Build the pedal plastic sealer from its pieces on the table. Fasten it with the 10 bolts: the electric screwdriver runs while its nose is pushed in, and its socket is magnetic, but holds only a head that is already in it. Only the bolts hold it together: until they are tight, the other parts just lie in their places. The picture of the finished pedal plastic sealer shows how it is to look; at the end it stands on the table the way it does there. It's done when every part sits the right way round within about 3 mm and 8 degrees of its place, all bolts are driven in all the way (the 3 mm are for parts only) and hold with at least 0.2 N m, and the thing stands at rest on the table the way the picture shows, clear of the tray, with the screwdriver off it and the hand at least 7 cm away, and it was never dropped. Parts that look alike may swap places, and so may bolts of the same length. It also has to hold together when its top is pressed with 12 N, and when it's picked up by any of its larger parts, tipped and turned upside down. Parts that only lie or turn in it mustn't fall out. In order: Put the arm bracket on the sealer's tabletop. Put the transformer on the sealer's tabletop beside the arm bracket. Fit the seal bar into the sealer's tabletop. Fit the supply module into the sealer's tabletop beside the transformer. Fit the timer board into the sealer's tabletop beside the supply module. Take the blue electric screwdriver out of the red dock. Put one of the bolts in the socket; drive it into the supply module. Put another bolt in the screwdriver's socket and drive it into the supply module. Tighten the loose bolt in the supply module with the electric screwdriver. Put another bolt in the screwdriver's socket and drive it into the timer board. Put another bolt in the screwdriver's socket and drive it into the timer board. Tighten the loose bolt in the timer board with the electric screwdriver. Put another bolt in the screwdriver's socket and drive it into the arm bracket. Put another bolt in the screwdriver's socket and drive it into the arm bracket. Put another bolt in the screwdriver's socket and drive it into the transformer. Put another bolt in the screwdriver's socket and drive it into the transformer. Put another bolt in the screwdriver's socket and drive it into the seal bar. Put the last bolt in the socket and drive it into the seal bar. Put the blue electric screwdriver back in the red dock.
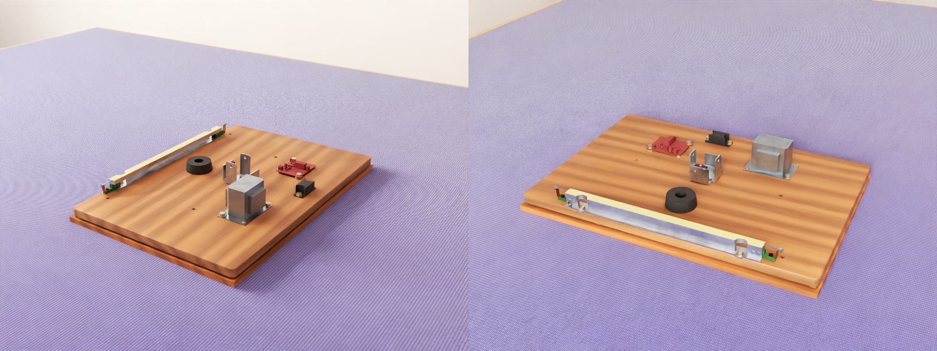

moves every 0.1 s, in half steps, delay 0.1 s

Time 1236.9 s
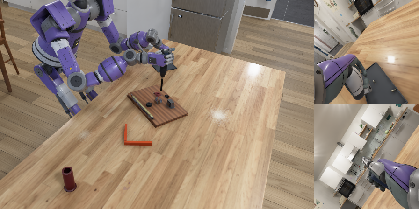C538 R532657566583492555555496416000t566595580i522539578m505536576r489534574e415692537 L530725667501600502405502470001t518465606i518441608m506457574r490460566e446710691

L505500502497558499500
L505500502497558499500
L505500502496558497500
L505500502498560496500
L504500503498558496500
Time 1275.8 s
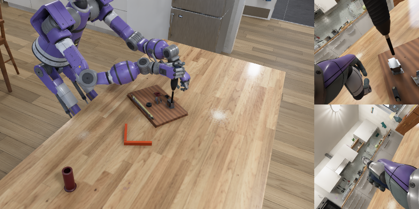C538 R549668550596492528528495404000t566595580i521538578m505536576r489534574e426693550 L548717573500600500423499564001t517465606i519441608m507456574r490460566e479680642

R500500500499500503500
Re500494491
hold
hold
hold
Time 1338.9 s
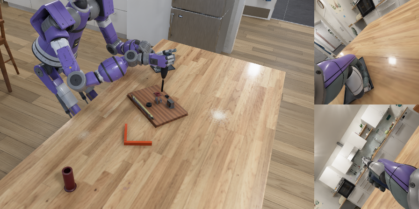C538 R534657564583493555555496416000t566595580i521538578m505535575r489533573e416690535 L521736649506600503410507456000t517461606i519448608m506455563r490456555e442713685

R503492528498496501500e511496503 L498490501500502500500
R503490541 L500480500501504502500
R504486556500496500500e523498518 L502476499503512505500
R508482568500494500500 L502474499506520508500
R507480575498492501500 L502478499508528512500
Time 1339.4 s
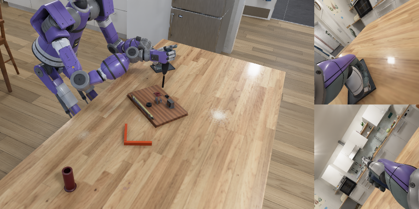C538 R535654575581492558558495418000t566595580i521538578m505535575r489533573e420690539 L521731649503600505407505463000t517461606i519448608m506455563r490456555e445712686

R506482578499494503500e535498529 L503482496509536513500
R506480578499494503500 L503486496510542515500
R508482577498492501500e533494535 L501486497510544515500
R510484576498492501500e533494537 L502486499510544515500
R509488579498494501500e532494540 L501486497511546512500
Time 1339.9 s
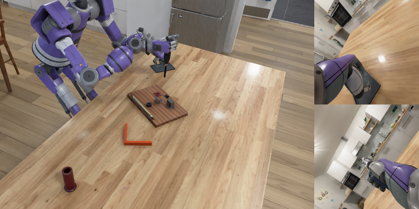C538 R537650595577493563563495422000t566595580i521538578m505535575r489533573e429689549 L521727649494599515400494499000t517461606i519448608m506455563r490456555e452708692

R508490581498494501500 L501484497511550512500
R507492580500494500500e528496546 L502480499510550511500
R508498577501494502500 L504478498509550509500
R508498581499492503500e525496548 L503476496509552509500
R508498581498492501500e525492545 L504474498508554507500
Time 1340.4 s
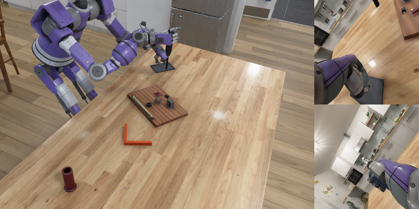C538 R539648616574492567567496426000t566595580i521538578m505535575r489533573e436689561 L522722649495596528411484542000t517461606i519448608m506455563r490456555e459702698

R506498578498494501500e528480533 L502474499507554505500
R505498572498494501500e529470521 L502470499507554501500
R506496560e529466512 L501468497506554499500
R505498545499496503500e522472509 L503468496504552500500
R506500533e516478505 L504468498504554498500
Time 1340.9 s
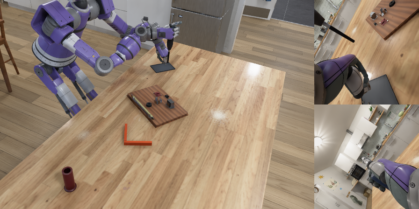C538 R541648633571493570570496429000t566595580i521538578m505535575r489533573e443683568 L523715648509594533440478577000t517461606i519448608m506455563r490456555e464695704

R503500519e511480499 L504466500504554495500
R502500508e509484491 L502466499504554494500
L500464496503552492500
R502500499498500501500 L500464496502552490500
R500498500e500494496 L501464497502550490500
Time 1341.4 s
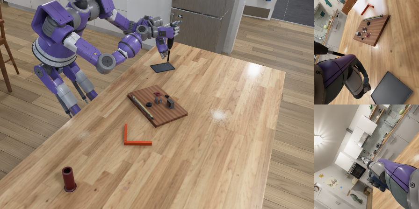C538 R541648636570493571571496430000t566595580i521538578m505535575r489533573e445680568 L524705647530592527481478596000t517461606i519448608m506455563r490456555e468688709

L501464497501550488500
L500464496501548488500
L499464494500548487500
L497462495497546486500t500496499
L495462496497544486500
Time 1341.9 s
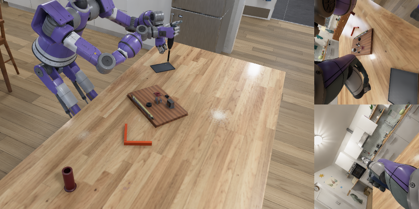C538 R541649636570493571571496430000t566595580i521538578m505535575r489533573e445680567 L525696645549587510521477595000t517461606i519448608m506455563r490456555e470682713

L495460496496544484500
L497460495496542484500
Re502494495 L495460496497542481500
Re504490491 L494458496497544481500i501506496
L491456496494542480500
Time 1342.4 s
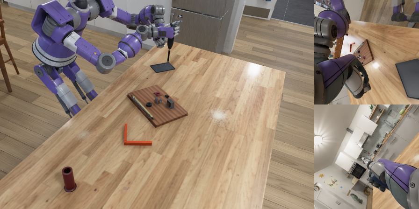C538 R541648636570493571571496430000t566595580i521538578m505535575r489533573e445679567 L524685643561578486552474581000t517461607i519448608m506455563r490456555e471678715

L490456494494540480500
Re502494495 L490458494494540479500
L487460493494540479500
L487458493491540478500
R500500500e503490492 L487458493491540478500
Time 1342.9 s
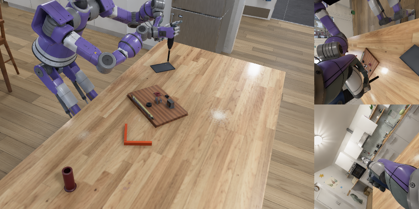C538 R541648636570493571571496430000t566595580i521538578m505535575r489533573e445679566 L521673640564564458573466560000t517461607i519448608m506455563r490456555e472676716

L487458493491538478500
L486458494491536478500
L485458497491534478500e508500489
L482456496491534478500
L482460496491532478500
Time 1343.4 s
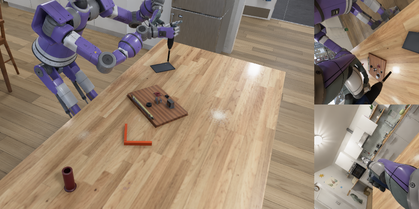C538 R541649636570493571571496430000t566595580i521538578m505535575r489533573e445678566 L517661638558547433581454538000t517461607i519448608m506455563r490456555e474675715

L483466497493528481500
L487474500494520485500
R500498500 L490480498495514489500
L495488498497508495500
L499496498499504498500
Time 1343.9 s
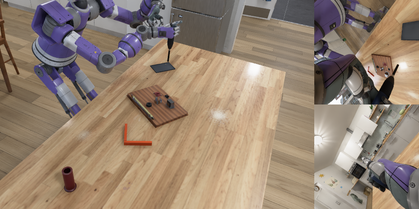C538 R542649636570493571571496430000t566595580i521538578m505535575r489533573e445678566 L514654637550536421580446526000t517461607i519448608m506455563r490456555e475675714

L500500500
hold
hold
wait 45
L500506500498498501500
L500516500495498503500
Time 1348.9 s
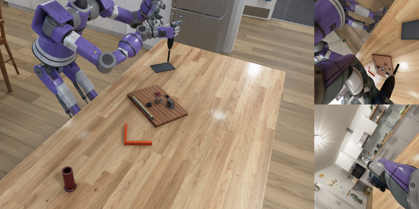C538 R542649636570493571571496430000t566595580i521538578m505535575r489533573e446678566 L514655637550536421580447527000t517461607i519448608m506455563r490456555e475675714

L498526501491496505500
L496534502488496506500
L498540501488494506500
L498540501488494506500
L498542501486494507500
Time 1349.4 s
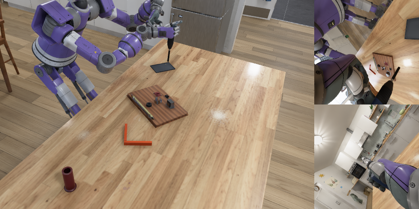C538 R542649636570493571571496430000t566595580i521538578m505535575r489533573e445678566 L514663637552531420581454535000t517461607i519448608m506455563r490456555e467684714

L496542502486496507500
L498544501487494509500
L498544501487494509500
L499544498486494507500
L499542494486494507500
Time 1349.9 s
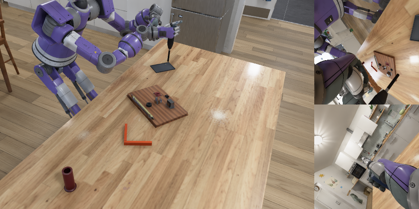C538 R542649636570493571571496430000t566595580i521538578m505535575r489533573e446678566 L513674638554524419583465544000t517461607i519448608m506455563r490456555e457694713

L500542487484494508500
L502542477482492509500
L505542466482492509500
L505540457483492511500
L508536453485494510500
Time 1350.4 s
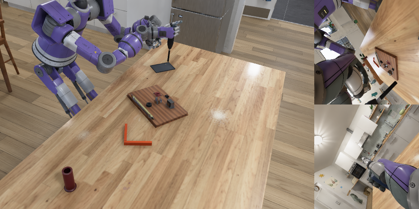C538 R542649636570493571571496430000t566595580i521538578m505535575r489533573e446678566 L514685631557517420582479554000t517461607i519448608m506455563r490456555e449703705

L507532452484494508500
L506530450484494508500
L503530449486494507500
L506526450486494507500
L509522455488494506500
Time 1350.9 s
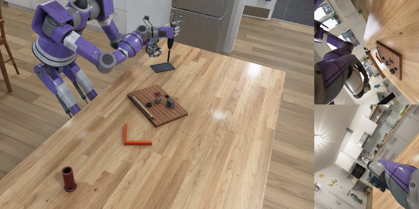C538 R542649636570493571571496430000t566595580i521538578m505535575r489533573e445678566 L516693618560510421580493560000t517461607i519448608m506455563r490456555e445710695

L509520457488494506500
L511522461489494505500t501497499i501505497m500500501r500501501
L516520460493496504500m500500502r500501502
L520516460495498503500
L523512461t500497498i501505496
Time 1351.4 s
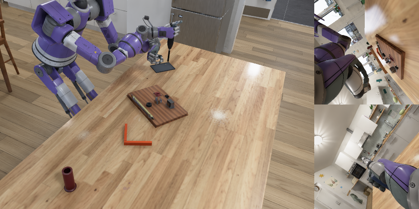C538 R542649636570493571571496430000t566595580i521538578m505535575r489533573e445678566 L520698607563506422578502563000t518461607i519448608m506455564r490457557e445712685

L526512462t500496498
L528510463m500500499r500500499
L529510465
L524508472
L517506480m500500499
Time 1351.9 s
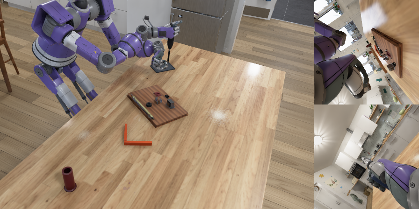C538 R542649636570493571571496430000t566595580i521538578m505535575r489533573e445678566 L527700598563506422578502563000t518461607i519448608m506455564r490457556e451711678

L507504492
L501502497r500499499
hold
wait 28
L497502504501498502500
L493504513501496502500
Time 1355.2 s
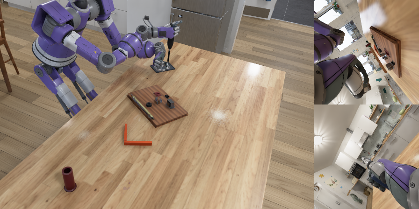C538 R542649636570493571571496430000t566595580i521538578m505535575r489533573e445678566 L528701597563506422578502563000t518461607i519448608m507455563r490456556e452711677

L484510522501492502500
L473516530502488504500
L466518535502484504500
L468518539502484504500
L479516538502484504500
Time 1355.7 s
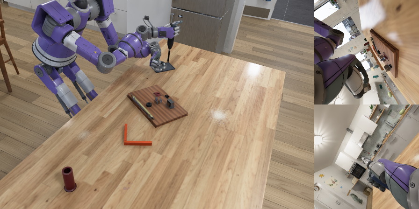C538 R542649636570493571571496430000t566595580i521538578m505535575r489533573e445678566 L522704604570509429571503571000t518461607i519448608m507455563r490456555e440714683

L492512538505484504500
L508508538505482504500e473504509
L523506540505480504500
L534506541503480505500
L540504543505478504500
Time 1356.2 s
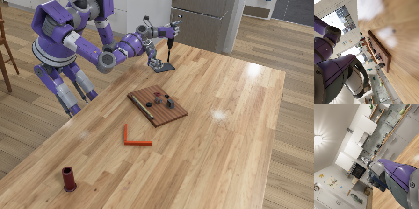C538 R542649636570493571571496430000t566595580i521538578m505535575r489533573e445678566 L524707615580515442559503581000t518461607i519448608m507455563r490456555e434715686

L539500541505480504500
L533496535505482504500
L523492524502488504500
L510488511
L502488504500498500500
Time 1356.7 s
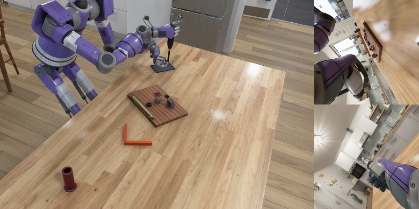C538 R542649636570493571571496430000t566595580i521538578m505535575r489533573e445678566 L532707623587519454546503589000t518461607i519448608m507455563r490456555e436714688

L500490500
L500492500
hold
hold
hold
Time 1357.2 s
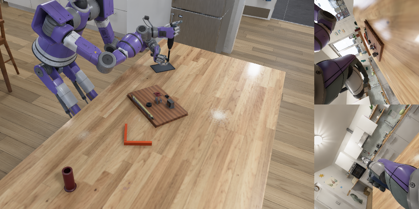C538 R542649636570493571571496430000t566595580i521538578m505535575r489533573e445678566 L532705624587519454546503589000t518461607i519448608m507455563r490456555e437714688

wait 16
L502498499
hold
L504496498
L504496498
L502496499
L501498502
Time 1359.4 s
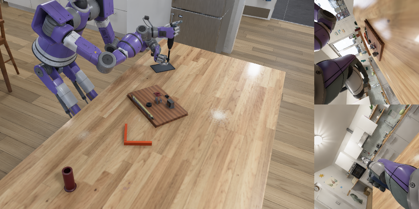C538 R542649636570493571571496430000t566595580i521538578m505535575r489533573e445678566 L533704623587519454546503589000t518461607i519448608m507455563r490456555e437714688

L499500503
L499500503
L498498501
hold
L497498499
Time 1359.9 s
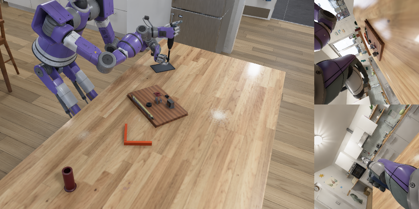C538 R542649636570493571571496430000t566595580i521538578m505535575r489533573e445678566 L533704624587519454546502589000t518461607i519448608m507455563r490456555e437714688

hold
L497498499
L497500499
L497500499
L499498498
R500498500500500500500 L501498497
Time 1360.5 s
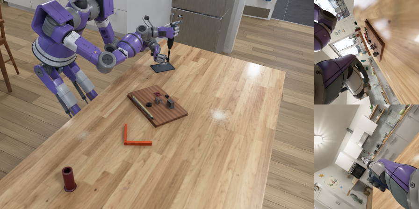C538 R542649636570493571571496430000t566595580i521538578m505535575r489533573e446678566 L532704623587519454546503589000t518461607i519448608m507455563r490456555e437714688

hold
R500500500 L502500499
hold
hold
L501498502
hold
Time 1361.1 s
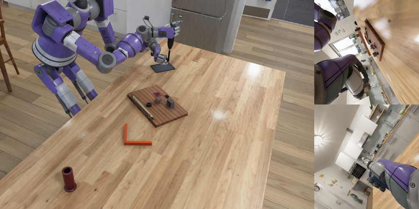C538 R542649636570493571571496430000t566595580i521538578m505535575r489533573e445678566 L533704623587519454546503589000t518461607i519448608m507455563r490456555e437714688

hold
L499500503
hold
L497500504
hold
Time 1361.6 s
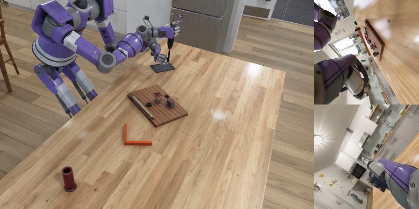C538 R542649636570493571571496430000t566595580i521538578m505535575r489533573e445678566 L533704624587519454546503589000t518461607i519448608m507455563r490456555e437714689

L497498499
hold
hold
hold
hold
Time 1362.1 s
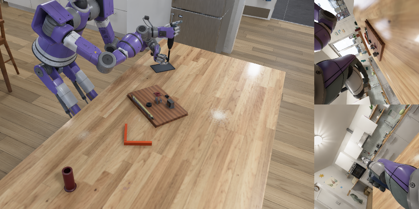C538 R542649636570493571571496430000t566595580i521538578m505535575r489533573e445678566 L532704624587519454546503589000t518461607i519448608m507455563r490456555e437714689

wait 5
Li501506496
Lt499496498
hold
hold
L502500499t500495497i502507495
L502502499
L500504500
L500504500i498505496
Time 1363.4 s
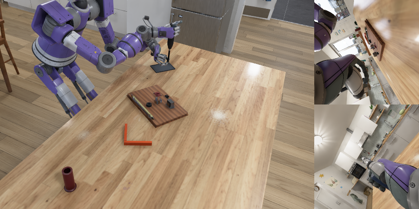C538 R542649636570493571571496430000t566595580i521538578m505535575r489533573e445678566 L533704623587519454546502589000t517461606i523450607m507455563r490456555e437714689

Li497504497
L499500498t502495498
Lr500501501
Lt502495498i499504498
Li500505497
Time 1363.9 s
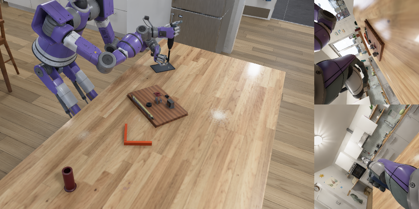C538 R542649636570493571571496430000t566595580i521538578m505535575r489533573e445678566 L533704623587519454546503589000t516459605i521450607m507455563r490457556e437714688

Lt502494497
Li501505497r500499499
Lt502494497
hold
hold
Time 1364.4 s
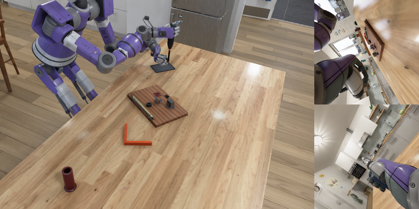C538 R542649636570492571571496430000t566595580i521538578m505535575r489533573e445678566 L533704623587519454546503589000t516459606i520450607m507455563r490456556e437714688

Li501504497r500501501
hold
Lt502495497m500500501
Lt502494497
Li500505497
hold
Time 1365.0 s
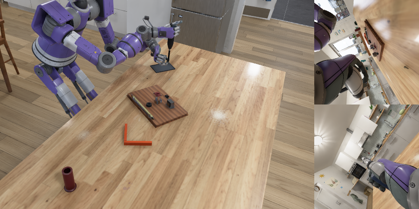C538 R542649636570492571571496430000t566595580i521538578m505535575r489533573e445678566 L533704623587519454546503589000t516459606i520450607m506455564r490457556e437714688

Lm500500499
Lt503495497i501504497
hold
Lm500500501
Li501505497m500500501
hold
hold
Lm500500499
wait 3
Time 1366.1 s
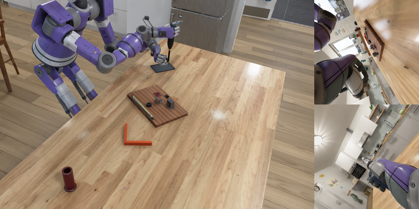C538 R542649636570492571571496430000t566595580i521538578m505535575r489533573e445678566 L533704623587519454546503589000t516459606i520450607m507455564r490457556e437714688

hold
hold
Lm500500501
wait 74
Lt502497498i500502498m500500501r500500501
Lt501501499i499496499m500501505r500501505
Lt502506500i499492500m500501509r500502508
Li499491501r500502508
Lm500500505
Lt500502501
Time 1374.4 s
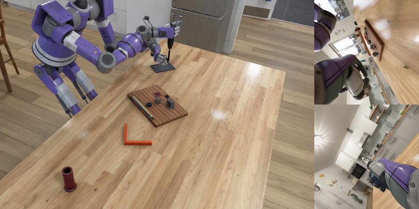C538 R542649636570492571571496430000t566595580i521538578m505535575r489533573e445678566 L533704623587519454546503589000t518464606i519441608m507456573r490460565e437714688

Lm500500502
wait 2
Re504494494
R500498500 L499500503
R500496500e506484490
R501488502e508476489 L493500504
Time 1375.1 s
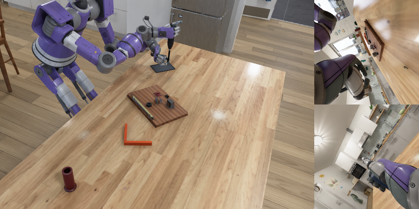C538 R542648636570492571571496430000t566595580i521538578m505535575r489533573e446677565 L533704624587519454546503589002t518465607i519440608m507456575r490460566e437714689

R500482500e510472488 L486504507
R497484495 L483504515501496506500
R493488486 L484500522500492513500
R486496469498504501500e485520483 L493498530500488522500e493500508
R481502449498506501500 L506496538501484533500
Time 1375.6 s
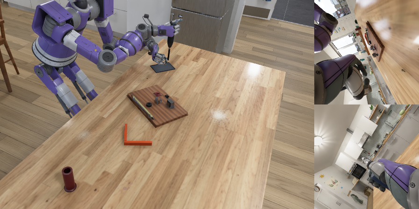C538 R540645633571492570570496429000t566595580i521538578m505535575r489533573e446675562 L529705628587527459541506591002t518465607i519440608m507456575r490460566e433714691

R477508438498506501500 L521496536501476542500
R473506435497506499500e471514447 L529496530500470549500
R470506437500506500500 L531498518498468553500
R470504437500506500500e466510450 L534498505498468553500e556492465
R472506436498506501500 L536502491497466551500
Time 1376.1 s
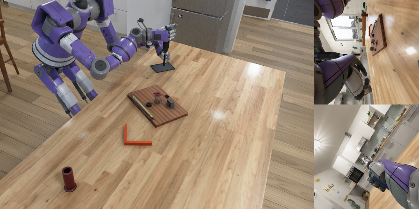C538 R533647616574492566566495425000t566595580i521538578m505535575r489533573e438680550 L536706635575562479512518598002t518465607i519440608m507456575r490460566e444712688

R473508435498508501500e455536474 L535506480496464549500
R473512435500508500500e450550485 L534506474495462547500
R472514436500506500500e447546484 L536504473495462547500
R473514438497506499500 L536502475495464547500
R474516437498506501500 L539502475495464547500e565462465
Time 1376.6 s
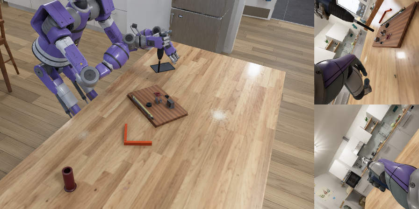C538 R526650599578492562561495421000t566595580i521538578m505535575r489533573e425689544 L544708630546589496472518594002t518465607i519440608m507456575r490460566e459707674

R473518435500508500500 L540504477495464547500
R472516436500508500500 L539506480495464547500
R472516436498506501500 L534506478495466543500e552454465
R475512439498506501500 L527506482498472535500e546458488
R478512448 L521504489498478526500
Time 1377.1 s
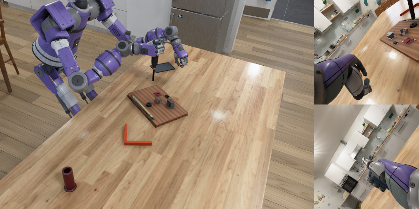C538 R519655582582493557556494418000t566595580i521538578m505535575r489533573e412692535 L552710625508600501440504580002t518465607i519440608m507456575r490460566e474695666

R484508465500504500500 L514504493497486517500
R492502480
L501500497499498503500
hold
hold
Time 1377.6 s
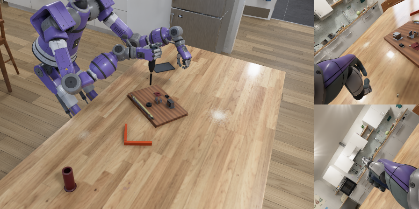C538 R517656577583492555555494417000t566595580i521538578m505535575r489533573e408692533 L554711624499600500435499576002t518465607i519440608m507456575r490460566e477692664

R500500500
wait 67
L498502501500498500500
L493506504500492500500
R499500498499500503500 L485514506500486500500
R498500496 L473524509499476498500e464536514
L463534512499466498500e451546527
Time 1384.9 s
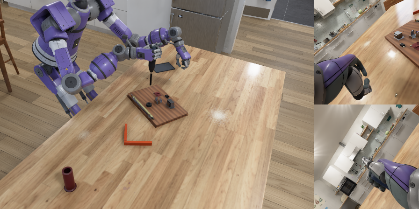C538 R517656577583492555555495417000t566595580i521538578m505535575r489533573e408692533 L552713624500600500430500571002t518465607i519440608m507456575r490460566e473697665

L453540513498458496500e437552530
L450542512497456495500e432550530
L454540510496460493500e437542526
L465534511497468495500
L475526508497476495500e462522513
